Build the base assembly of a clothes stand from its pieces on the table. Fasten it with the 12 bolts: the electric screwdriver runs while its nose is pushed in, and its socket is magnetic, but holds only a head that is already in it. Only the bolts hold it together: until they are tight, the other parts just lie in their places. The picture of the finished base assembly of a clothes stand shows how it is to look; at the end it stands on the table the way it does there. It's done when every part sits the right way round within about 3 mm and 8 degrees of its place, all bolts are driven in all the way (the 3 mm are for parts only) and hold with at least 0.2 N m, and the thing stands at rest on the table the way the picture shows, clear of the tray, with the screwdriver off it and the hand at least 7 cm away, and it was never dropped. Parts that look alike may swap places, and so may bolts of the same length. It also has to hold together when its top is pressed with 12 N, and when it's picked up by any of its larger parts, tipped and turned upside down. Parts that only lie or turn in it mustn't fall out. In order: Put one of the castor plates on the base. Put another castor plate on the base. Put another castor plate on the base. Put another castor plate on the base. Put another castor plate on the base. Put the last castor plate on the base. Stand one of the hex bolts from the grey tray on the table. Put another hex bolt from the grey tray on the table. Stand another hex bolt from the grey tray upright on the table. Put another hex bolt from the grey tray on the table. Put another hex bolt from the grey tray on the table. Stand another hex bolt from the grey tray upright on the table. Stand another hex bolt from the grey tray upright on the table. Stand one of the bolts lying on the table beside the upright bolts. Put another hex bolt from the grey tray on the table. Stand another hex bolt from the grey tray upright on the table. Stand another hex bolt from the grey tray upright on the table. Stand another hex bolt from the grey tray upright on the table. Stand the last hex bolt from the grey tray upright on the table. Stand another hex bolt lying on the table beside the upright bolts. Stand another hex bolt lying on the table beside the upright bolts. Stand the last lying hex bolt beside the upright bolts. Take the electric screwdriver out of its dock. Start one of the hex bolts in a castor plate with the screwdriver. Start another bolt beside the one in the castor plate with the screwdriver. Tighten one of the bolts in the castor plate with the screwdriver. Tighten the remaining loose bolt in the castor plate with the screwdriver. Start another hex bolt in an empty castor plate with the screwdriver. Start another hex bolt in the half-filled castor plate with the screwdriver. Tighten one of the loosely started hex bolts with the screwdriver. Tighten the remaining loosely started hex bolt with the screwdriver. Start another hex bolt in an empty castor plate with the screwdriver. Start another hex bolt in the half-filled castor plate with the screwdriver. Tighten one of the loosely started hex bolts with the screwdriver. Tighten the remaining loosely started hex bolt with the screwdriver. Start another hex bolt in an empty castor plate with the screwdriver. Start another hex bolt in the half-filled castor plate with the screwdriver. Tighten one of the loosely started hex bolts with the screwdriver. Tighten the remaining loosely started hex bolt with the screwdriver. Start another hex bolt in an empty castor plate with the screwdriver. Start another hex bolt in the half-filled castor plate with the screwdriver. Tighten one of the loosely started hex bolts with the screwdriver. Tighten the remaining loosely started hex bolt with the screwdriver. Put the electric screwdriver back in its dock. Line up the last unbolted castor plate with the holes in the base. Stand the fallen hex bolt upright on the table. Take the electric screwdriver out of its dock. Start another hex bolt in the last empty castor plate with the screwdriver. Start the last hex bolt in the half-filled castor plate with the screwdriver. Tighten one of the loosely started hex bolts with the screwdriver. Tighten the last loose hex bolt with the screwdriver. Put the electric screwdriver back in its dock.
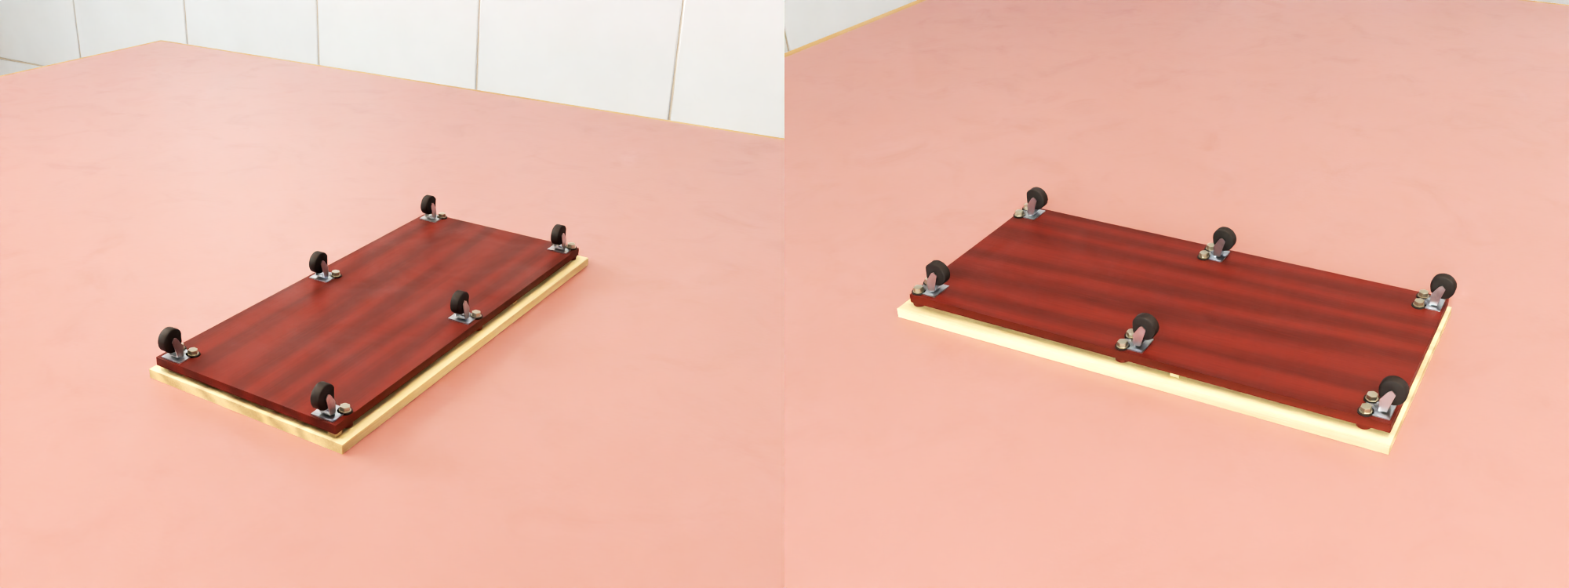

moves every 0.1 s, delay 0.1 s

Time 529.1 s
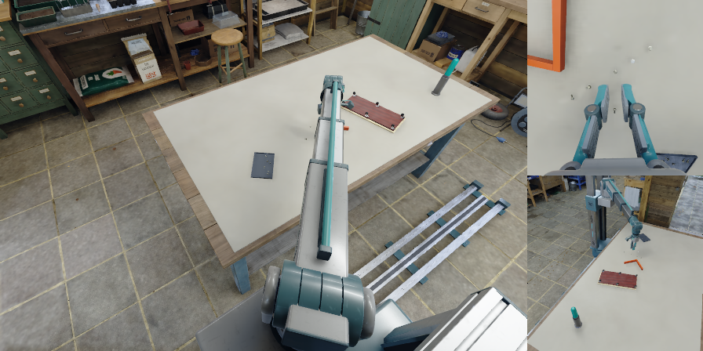C553 R573707476508600500503500400017e563647451

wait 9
B500498500
B500493500
B500484500
B500474500
B500464500
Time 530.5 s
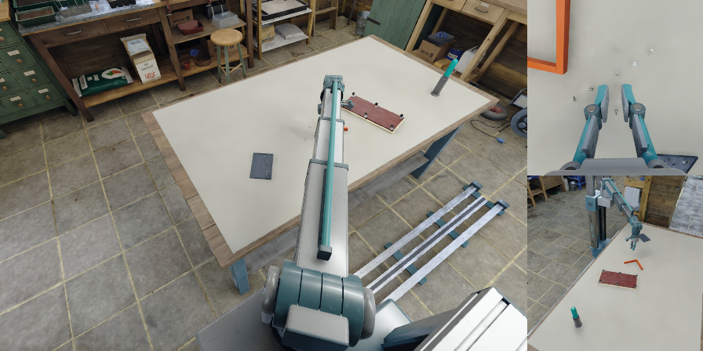C553 R574706476508600501503500400017e564647452

B500455500
B500448500
B500442500
B500437500
B499433500
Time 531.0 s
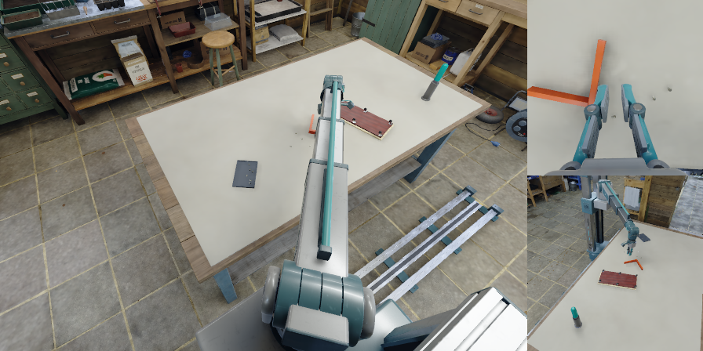C553 R575704481508600501503500400017e565644456

B499429500
B500427501
B500427501
B500428500
B500430500
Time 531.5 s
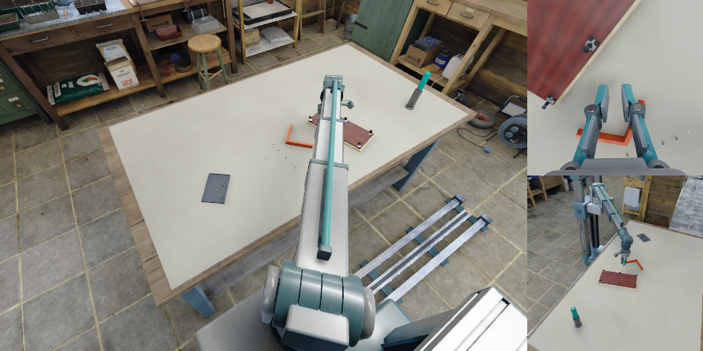C553 R581707477508600500504500400017e571647451

B500433500
B499438500
B499444500
B500451500
B500458500
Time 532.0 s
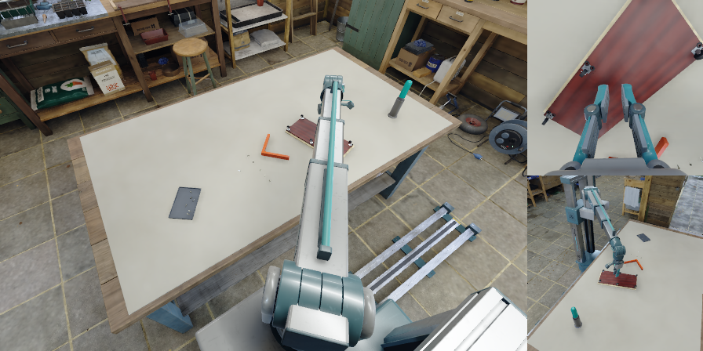C552 R575703482508600501505500400017e566644457

B500466500
B500475500
B500485500
hold
hold
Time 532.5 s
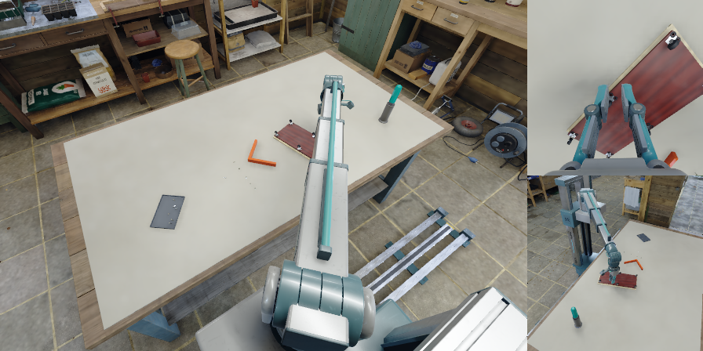C552 R575703480508600500504500400017e565643455

hold
hold
hold
hold
hold
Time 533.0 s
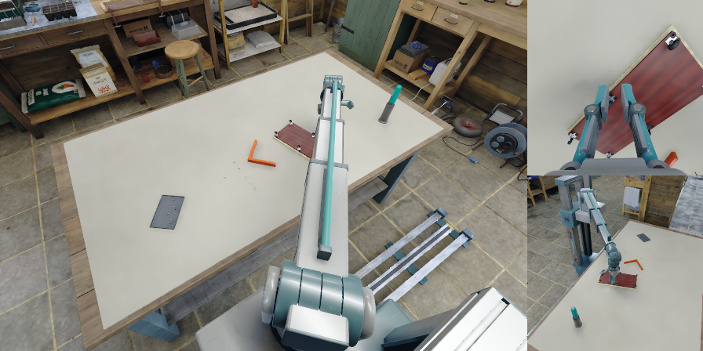C552 R574703480508600501504500400017e565643455

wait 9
R496500498
R488501492499499502500
R476502485498497503500
R463502477496495505500
R453502471495494507500
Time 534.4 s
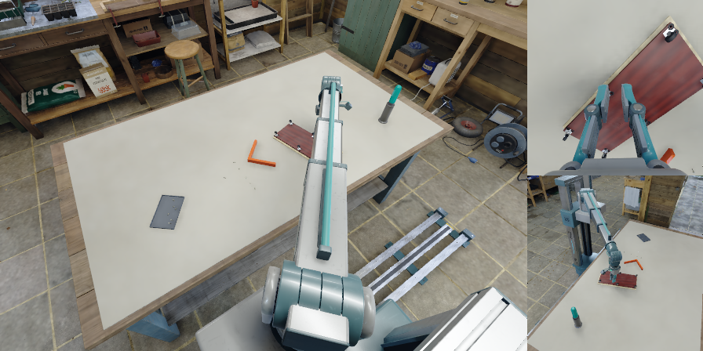C552 R570703477506600500506499400017e563644453

R445502466494493509500
R440503464493492510500
R438504462492491511500
R438504462492490511500
R438504462492490512500
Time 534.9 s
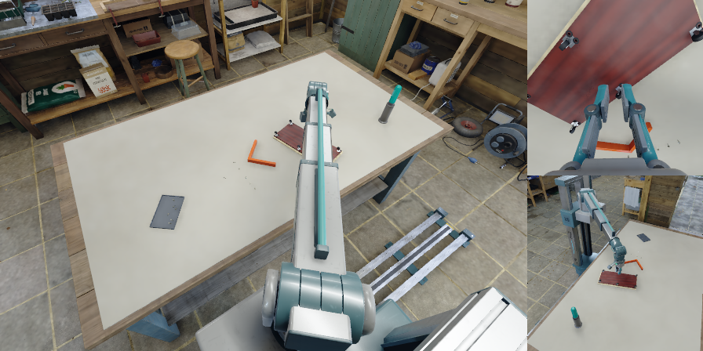C552 R548705464494599491516492402017e550644445

R438503462492490512500
R438503462491489513500
R438503462491489513500
R438502461490489514500
R438502461490489514500
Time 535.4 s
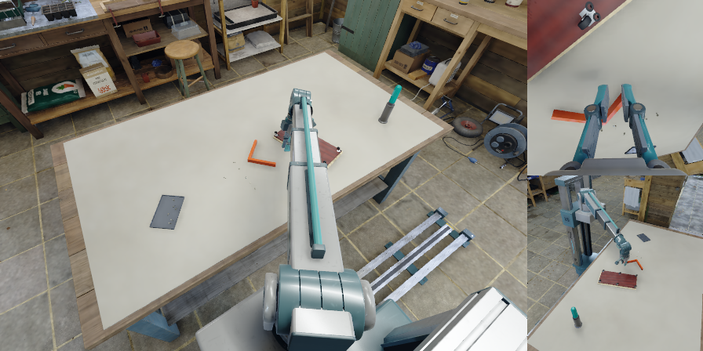C552 R524706449481596478532485407017e535647437

R438503461490488514500
R439504462490488514500
R439505461490488514500
R439505461490488514500
R438504461490488514500
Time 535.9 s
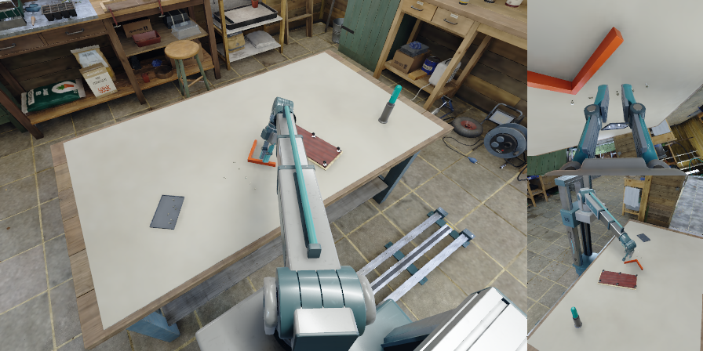C552 R500707434469587462550481415017e520652431

R438502462490488515500
R437501461490488515500
R437501460490488515500
R437502460490488514500
R437503460490488514500
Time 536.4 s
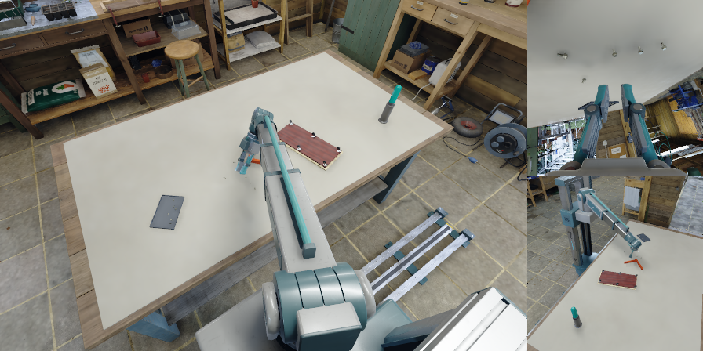C552 R475708418461574445567482428017e503659426

R438504460490489514500
R439504460490489514500
R439504461491489513500
R439504462491490512500
R439504463492490512500
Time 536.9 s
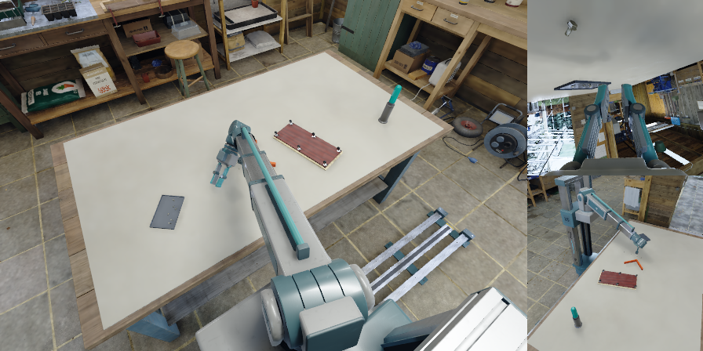C552 R451710402459558430580486442017e483668420

R440505462492490512500
R441505462492490512500
R441505463492491511500
R442505465493492510500
R446505467494493509500
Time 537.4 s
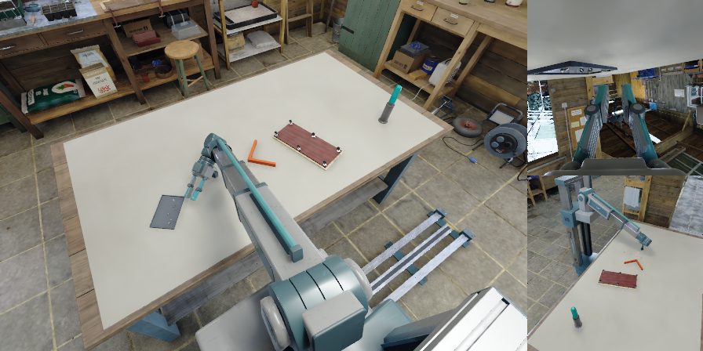C552 R427711387461543419589494454017e462677413

R452505470495494507500
R461507475496496506500
R472512482497497504500
R483514489
R491511495
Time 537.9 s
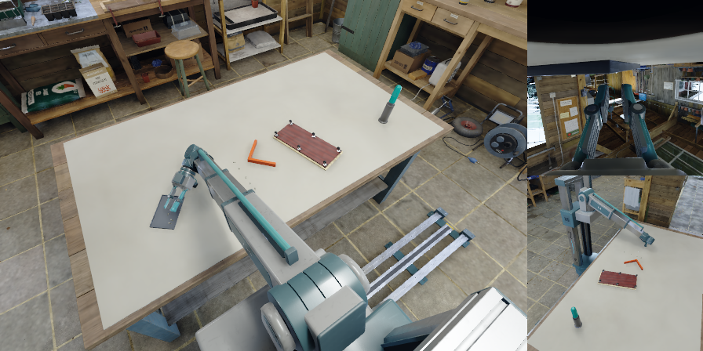C552 R411714377464535414592499461017e444684406

R496505498499500501500
hold
hold
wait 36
R500500500500500500493
R500501500
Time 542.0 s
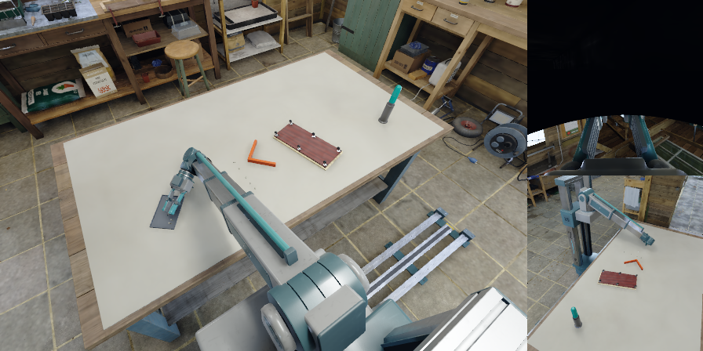C552 R409716376464534413592500461017e442687406

R499503500
R498504501
R497505501500499500500
R497505501
R497505500
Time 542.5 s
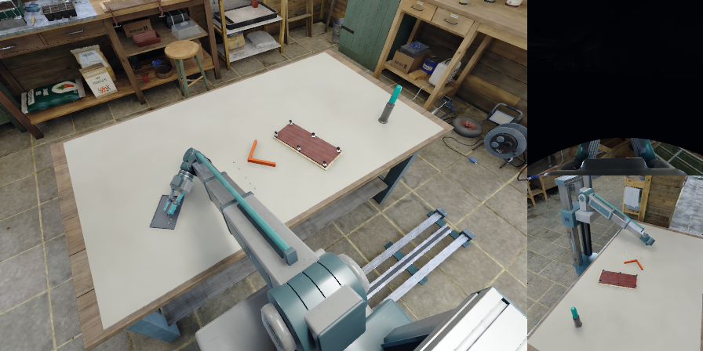C552 R409717376464534413592500461010e442688406

hold
R498503500
hold
hold
R500501500
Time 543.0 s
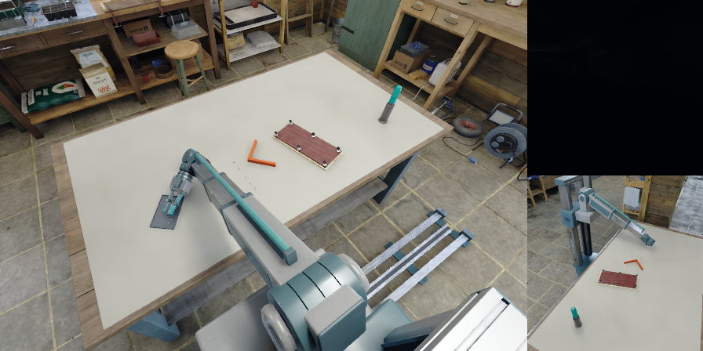C552 R408719376465534413593500462010e440690406

R500502500
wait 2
R500501500
R500502500
hold
R500500500
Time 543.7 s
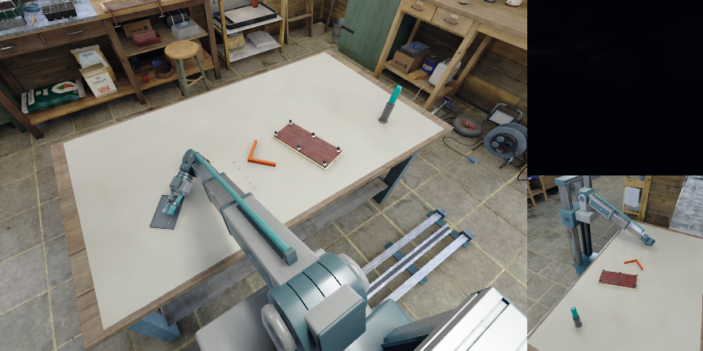C552 R408719376464533413593500462010e440690406

hold
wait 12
R500500500500500500490
hold
hold
hold
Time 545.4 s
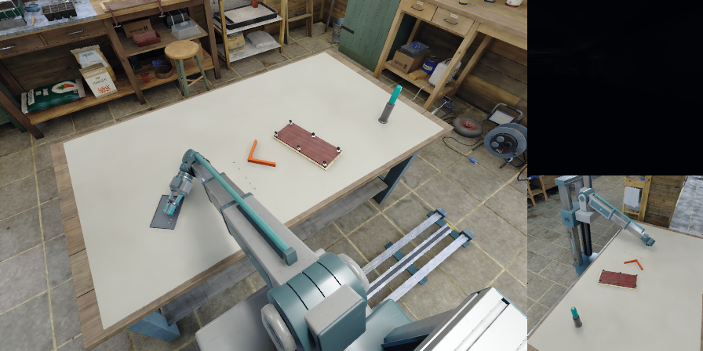C552 R408719376464534413593500462006e440690406

hold
hold
hold
R500499500
R500497500
R500494500
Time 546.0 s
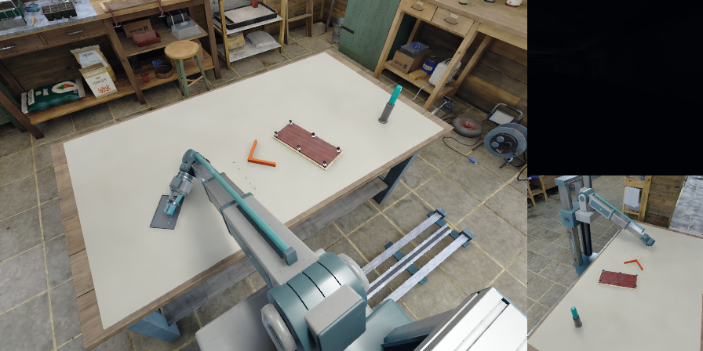C552 R408719376464534413593500462005e440690406

R501491500
R501488501
R500486501
R500489500
hold
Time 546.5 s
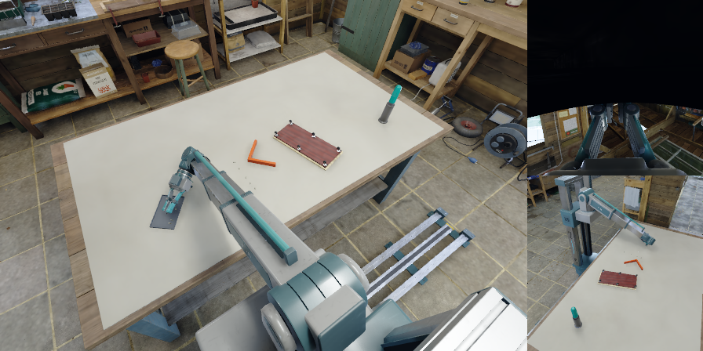C552 R408715377464534413593499462005e441687406

hold
hold
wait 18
R502497502501500499500
R508490505504500498500
R517482511508500496500
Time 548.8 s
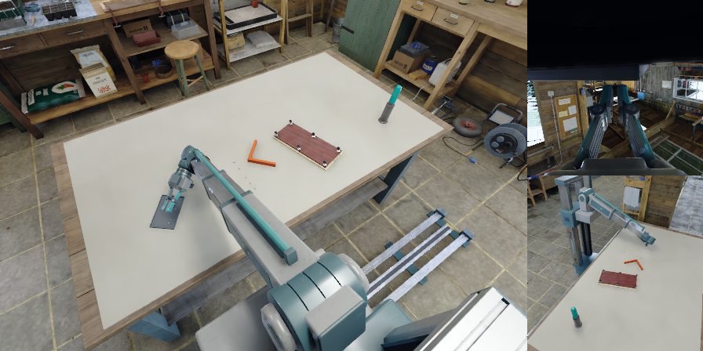C552 R408714377465534413593499462005e441685406

R528477517513501494500
R538477525518501492500
R547481532522502490500
R554486537526502489500
R558492540528502487500
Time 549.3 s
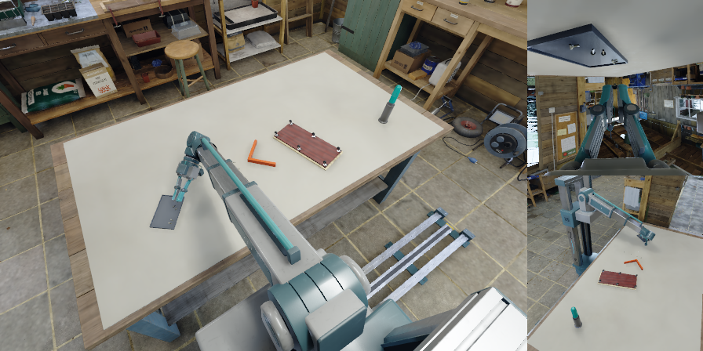C552 R421706385467555423592499461005e449670408

R560496541530502486500
R560499542531502485500
R561500543532502485500
R560501543532502485500
R560502543532502485500
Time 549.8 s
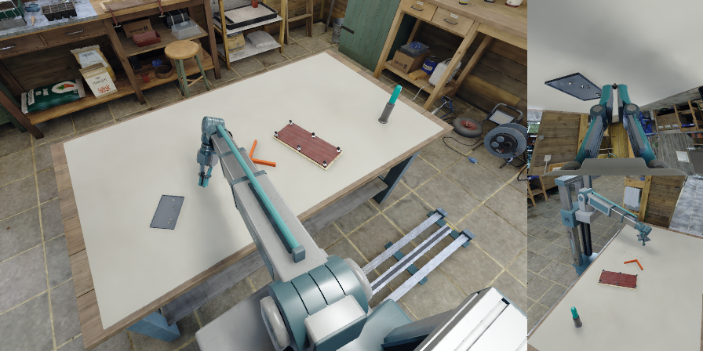C552 R444704401478585452590499457005e465652406

R560504542531502486500
R559506540530502486500
R556509538527502488500
R549513534524502489500
R540520529519501491500
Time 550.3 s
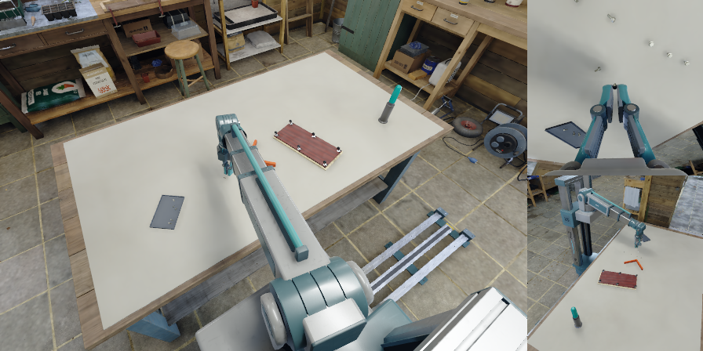C552 R467707417494599490589500454005e478646400

R529525522515501493500
R517528514510501495500
R508524508
R503516503503500498500
hold
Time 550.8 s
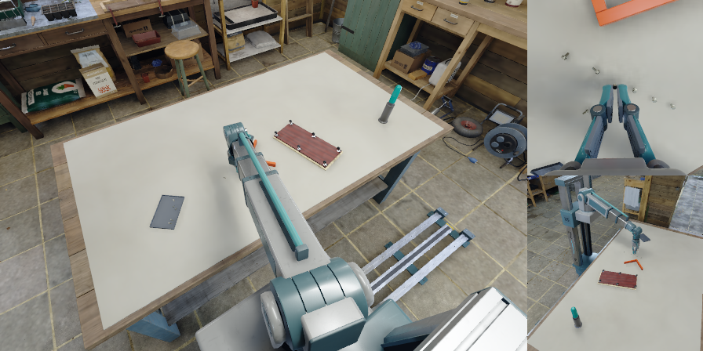C552 R476716424502600506588501453005e483652397

hold
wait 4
R500501500
R501502500
R501503500
R500503500
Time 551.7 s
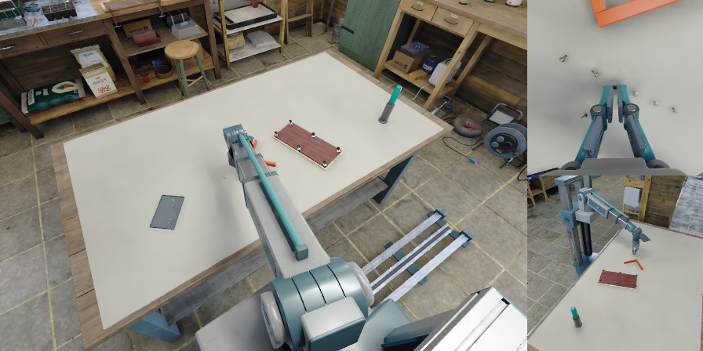C552 R476717424503600507589501454005e483654397

hold
R499502500
R500502500
hold
R501502500
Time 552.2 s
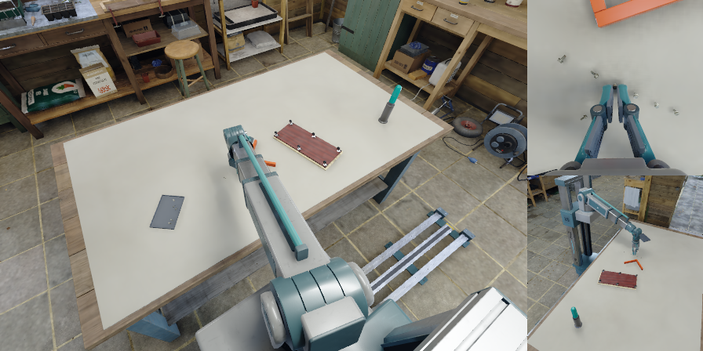C552 R476718424503600507589501454005e483655397

hold
R500502500
R500502501
R500502501
R500502501
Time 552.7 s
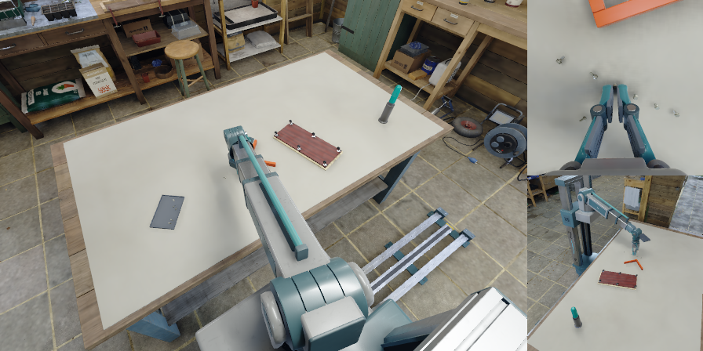C552 R476719424503600507589501454005e483656397

hold
R500500500
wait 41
R500499500
hold
R500499500500500500514
R500500500500500500509
hold
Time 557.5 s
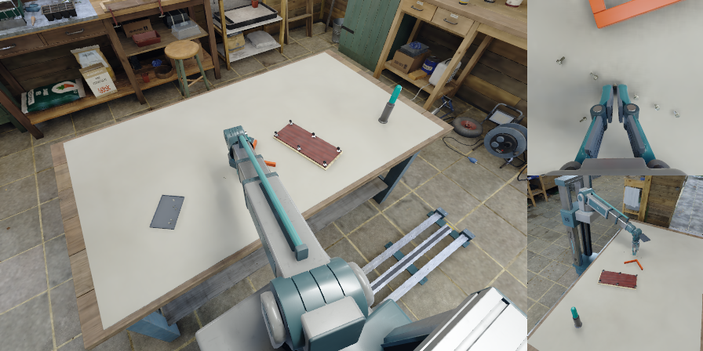C552 R476719424503600507589501454005e483656397

hold
R500500500
R500498500
R500495500
R500491500
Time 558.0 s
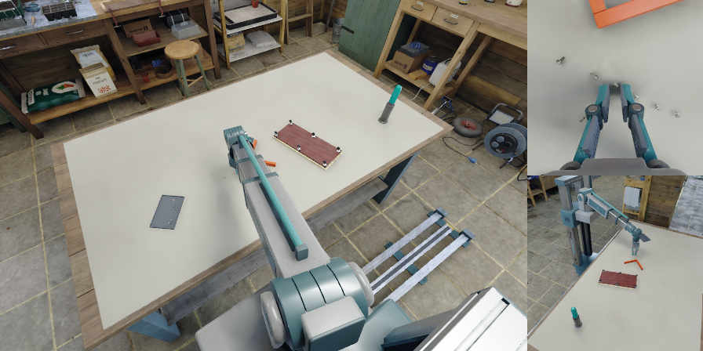C552 R476719425503600507589501454015e483656397

R499488500500501501500
R498486499499503502500
R496486498498506503500
R493489498496512506500
R489493497495518508500
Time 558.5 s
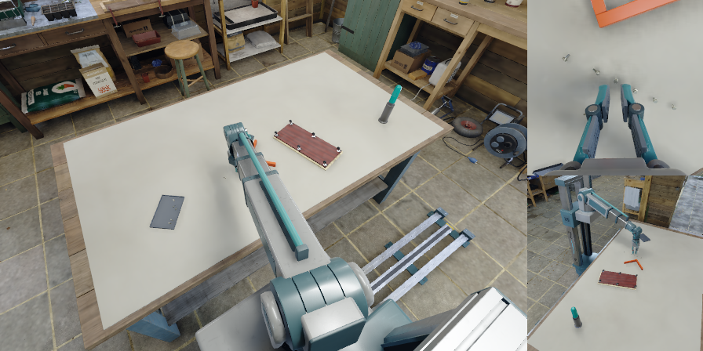C552 R476714424501600506587502451015e483652397

R487496496493523511500
R484497496492528514505
R482498495490532516500
R481498495490535517500
R481498495489536518496
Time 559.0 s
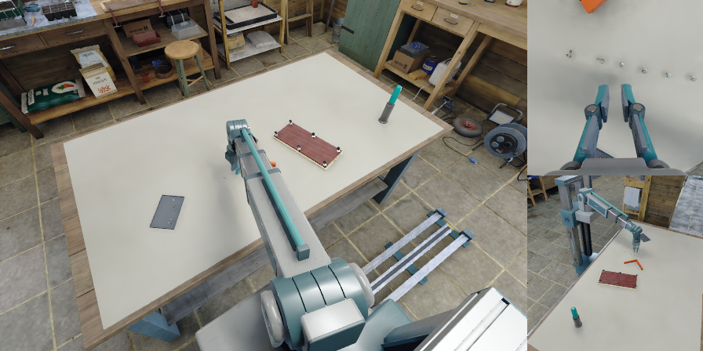C552 R471712423487599499567508427021e485650400

R482498495490536518500
R482499495490534517500
R483500496491531516500
R484501497492528514500
R486502498493524512500
